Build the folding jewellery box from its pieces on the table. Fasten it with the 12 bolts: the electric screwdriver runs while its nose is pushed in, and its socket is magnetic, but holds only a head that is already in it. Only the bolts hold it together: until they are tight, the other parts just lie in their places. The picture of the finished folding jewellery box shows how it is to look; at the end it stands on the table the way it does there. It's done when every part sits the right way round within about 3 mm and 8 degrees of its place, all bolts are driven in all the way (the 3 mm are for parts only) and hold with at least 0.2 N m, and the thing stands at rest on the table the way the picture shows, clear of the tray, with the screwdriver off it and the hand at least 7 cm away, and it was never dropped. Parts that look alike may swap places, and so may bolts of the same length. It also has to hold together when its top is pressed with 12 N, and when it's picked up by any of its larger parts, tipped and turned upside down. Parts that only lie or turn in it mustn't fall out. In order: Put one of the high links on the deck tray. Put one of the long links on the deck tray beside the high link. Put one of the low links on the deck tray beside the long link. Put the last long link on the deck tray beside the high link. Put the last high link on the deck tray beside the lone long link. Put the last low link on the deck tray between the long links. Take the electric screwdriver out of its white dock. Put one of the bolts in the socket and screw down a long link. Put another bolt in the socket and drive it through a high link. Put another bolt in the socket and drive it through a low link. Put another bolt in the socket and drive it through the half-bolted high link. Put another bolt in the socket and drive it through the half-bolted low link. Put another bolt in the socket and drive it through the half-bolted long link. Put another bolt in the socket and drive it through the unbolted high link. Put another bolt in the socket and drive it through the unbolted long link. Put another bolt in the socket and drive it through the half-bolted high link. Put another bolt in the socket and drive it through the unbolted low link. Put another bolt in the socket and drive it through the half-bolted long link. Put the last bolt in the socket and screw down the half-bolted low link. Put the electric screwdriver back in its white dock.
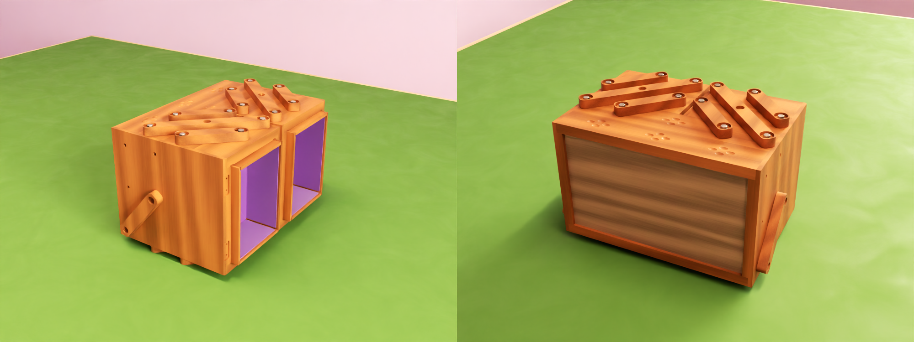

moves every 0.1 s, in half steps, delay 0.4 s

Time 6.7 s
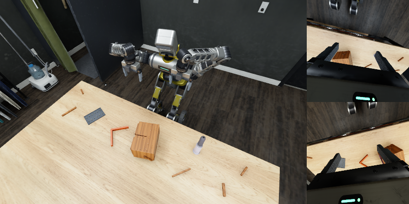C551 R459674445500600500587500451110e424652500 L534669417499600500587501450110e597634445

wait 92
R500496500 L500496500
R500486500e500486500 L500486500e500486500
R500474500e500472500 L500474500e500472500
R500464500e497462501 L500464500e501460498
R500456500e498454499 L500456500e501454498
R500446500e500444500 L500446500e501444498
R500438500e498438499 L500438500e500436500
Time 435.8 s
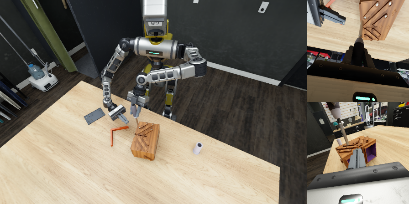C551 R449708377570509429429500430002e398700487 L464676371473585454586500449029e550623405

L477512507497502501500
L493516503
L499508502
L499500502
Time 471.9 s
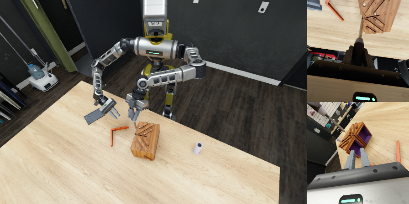C551 R430710389566534433427551454017e383684497 L464675361468584457580500440029e550625404

R447518517560538482500
R446516516557540483500
R446516516555544486500 L500500500
R446516516554546488500
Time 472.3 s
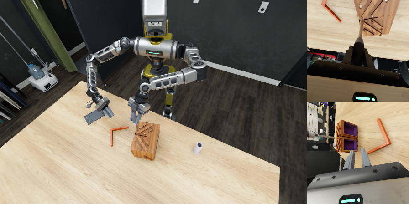C551 R419714394559554440433574500020e377672497 L465679360467584457580500439029e552628403

R447518517553550490500
R447520517550552491505
R449520516548554494500
R449520516544556496497
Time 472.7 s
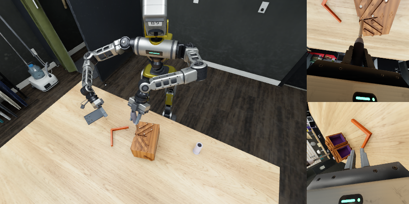C551 R407718397549572450450570551015e375666496 L465679360467584457580500439029e552628403

R447520517543556498500
R447522517541558501500
R449524516537560504500
R449524516536562506500
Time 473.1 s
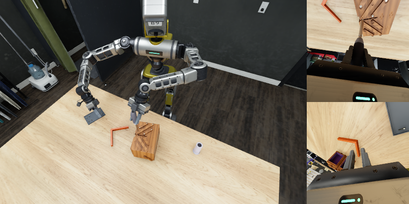C551 R395722400536586463482545587018e375664493 L465679360468584457580500439029e552628403

R451528515533564508500
R452532513530564511500
R455534513528564512500
R459538513524558514500
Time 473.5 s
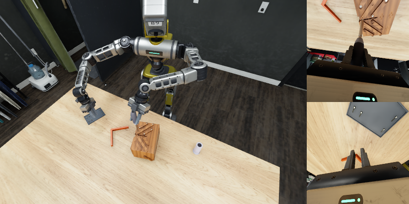C551 R383727404521595478524517596017e375663488 L465679360468584457580500439029e552628403

R468548511518546513500
R479548508511530509500
R490540505504514505500
R496526502
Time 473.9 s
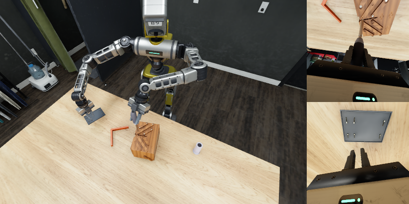C551 R373735407506600493566501576017e377664482 L465679360468584457580500439029e552628403

hold
R500502500
hold
hold
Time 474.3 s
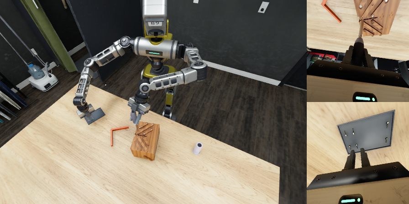C551 R369744409500600500579500562017e380668477 L465679360467584457580500439029e552628403

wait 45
R500500500500500500493
R500504500 L499500502
R500510500500498500500 L499506502
R500514500 L499512502
R500518500500498500500 L500514500
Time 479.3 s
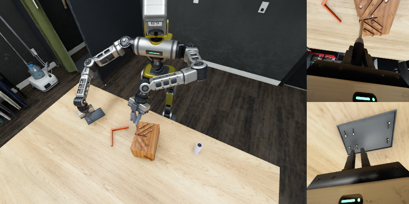C551 R369745409500600499579501562017e381668477 L465679360467584457580500439029e552628403

R500516500 L500512500
R500510500 L500510500
R500506500 L500506500
R500502500500500500497 L498502499
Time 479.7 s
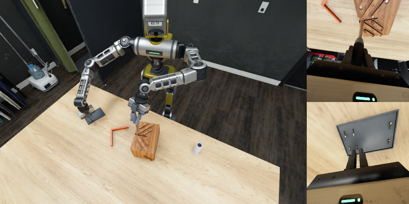C551 R369747409500600500578500563010e381669476 L465680361467584457580500439029e552628403

L498502496
L497502493
L498504496
hold
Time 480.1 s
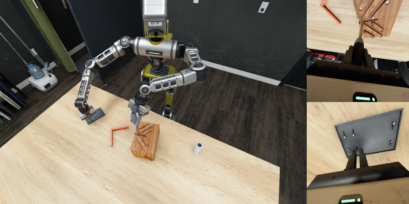C551 R369749409500600500578500563010e382670476 L465682360467584457580500439029e552629403

R496500502 L501506503
R493500508 L502508504
R494500510
R496502507
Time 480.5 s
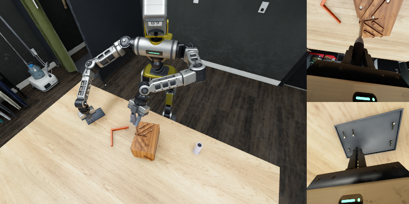C551 R369749409500600500578500563004e382670476 L464683360468584457580500439029e551630403

R496504502
R497508501
R500508500
hold
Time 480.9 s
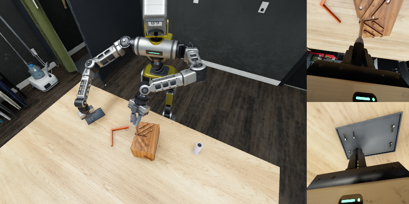C551 R368749410500600500578500563004e381670477 L465683360467584456580500439029e552630403

R500506500501498498495
hold
R500506500500500500500
hold
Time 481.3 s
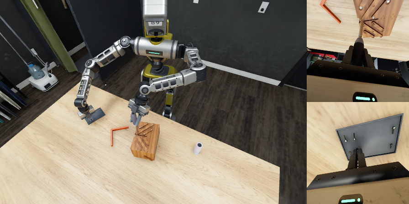C551 R367750410500600499578501563004e381670477 L465683360467584456580500439029e552630403

hold
hold
hold
hold
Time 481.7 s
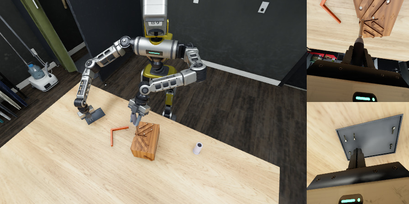C551 R367750410500600500577500563002e381670477 L465683360467584457580500439029e552630403

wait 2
L500504500
L500498500
L502494501
L503490502
L502492501
L500500500
L498506499
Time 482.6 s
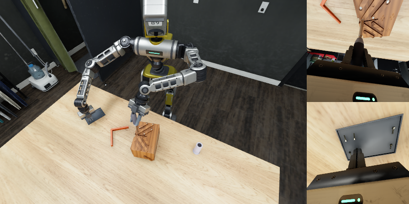C551 R367750410500600500577500563002e381670477 L465682360467584457580500439029e552630403

L498504499
L498502496
L498500496
L498500496
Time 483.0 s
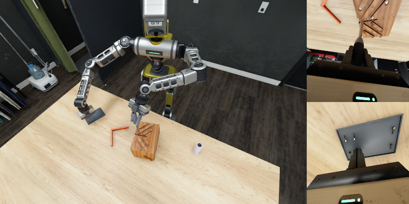C551 R367750410500600500577500563002e381670477 L465682361467584457580500439029e552629403

L496500495
L496500495
L496500495499500502500
L498502499
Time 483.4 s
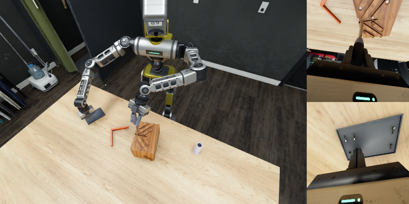C551 R367750410500600500577500563002e381670477 L465682360467584457580500439029e552630403

L502506501
L501506503
L501502503
L502500501
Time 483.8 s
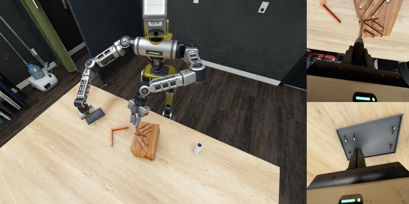C551 R367750410500600500577500563002e381670477 L464683359467584458580500439029e551630403

hold
L500500500
hold
hold
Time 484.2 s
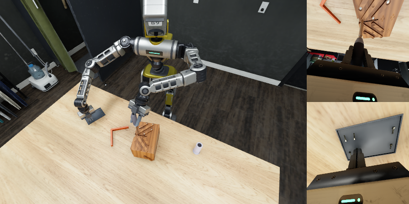C551 R367750410500600500577500563002e381670477 L465684360467584457580500439029e552630403

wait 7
R500496500 L500500500
R502480501500498500500 L500502500
R516460493495486497500 L500506500
R534448486489468491500 L499508502
R545454480482452487500 L499510502
R551468477476442486500 L500514500
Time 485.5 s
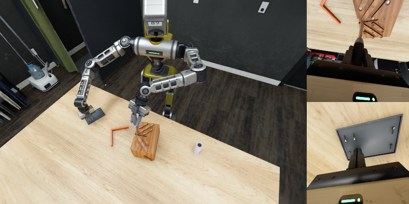C551 R368749410500600500577500563002e381670477 L465684360467584457579500439029e552630403

R555478475473438486500 L501514498
R555480475470438489500
R558484474466438491500
R557488476464438494500 L500512500
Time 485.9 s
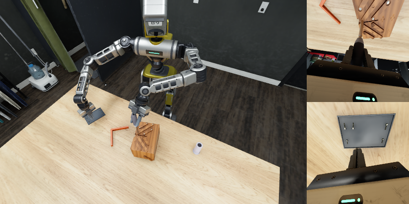C551 R374740408506600492561502579002e378667481 L465685360467584457580500439029e552631403

R558488474463440496500
R558488474459442499500e499506509
R555488475457442502500 L498512499
R554488476456444504500 L498514499
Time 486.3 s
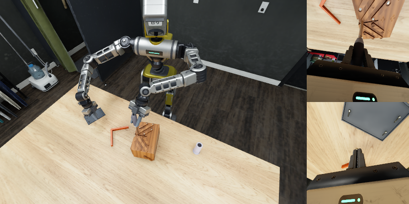C551 R386735402522595477519519596002e377667485 L465685360467584457579500439029e552631403

R557490476453448504500
R558490474451450508500
R558488474449452511500
R555486475446454512500
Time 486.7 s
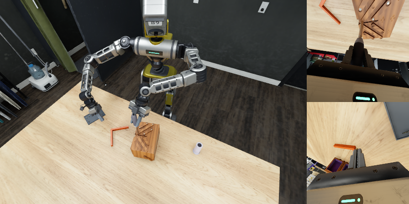C551 R399732397537585462477548585002e377669488 L465685360467584457579500439029e552631403

R554486476445456514500
R555488479443460517500 L500512500
R555488479440462518500
R556486478440464518500
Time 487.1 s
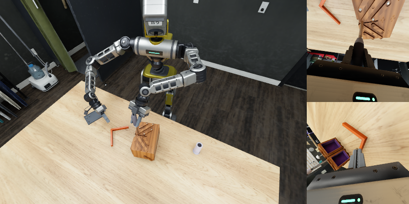C551 R412730392549571450447570548002e379673489 L465686360467584457580500439029e552631403

R552484475439470519500 L499514497
R550482474438472521500
R552480475435476522500 L500512500
R553480478434480523500
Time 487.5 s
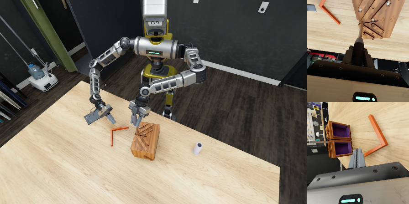C551 R424726387560553440432573497002e382681490 L465686360467584457580500439029e552631403

R552474480435484526500
R549466481438486526500
R544458482448490520500 L498514499
R536456487461494514500
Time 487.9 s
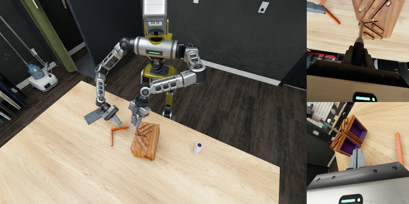C551 R436722382567532433428549452002e390693490 L465686360467584457580500439029e552631402

R521460492479498508500
R507472497 L500512500
R501486498
L500514500
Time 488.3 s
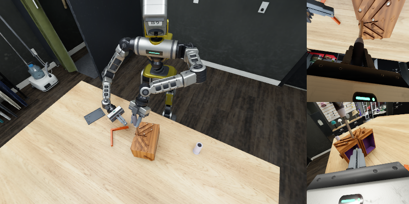C551 R446715378570513430429509431002e400702488 L465686360467584457580500439029e552631402

hold
hold
hold
hold
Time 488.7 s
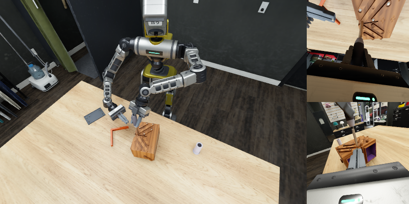C551 R449708378570509429429500430002e401702488 L465686360467584456580500439029e552631402

hold
L500514500
hold
L499514497
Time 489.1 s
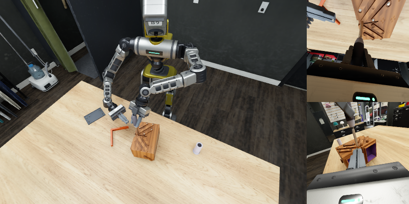C551 R449708378570509429429500430002e401702488 L465686360467584456580500439029e552632402

hold
L498514499
hold
L500516500
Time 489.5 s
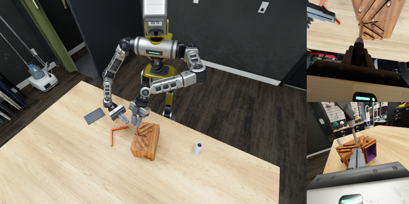C551 R449708378570509429429500430002e401702488 L465687360467584456580500440029e552632402

R498500499
L499514502
L497506501501498498500
L498496499501494498500
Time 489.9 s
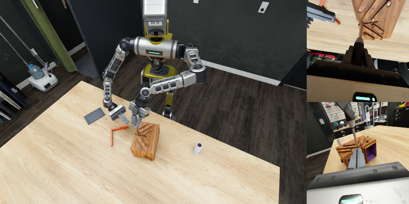C551 R449708378570509429429500430002e401702488 L465687360467584457580500439029e552632402

L501494498502494501500
L501494498
L498480499
L497464501
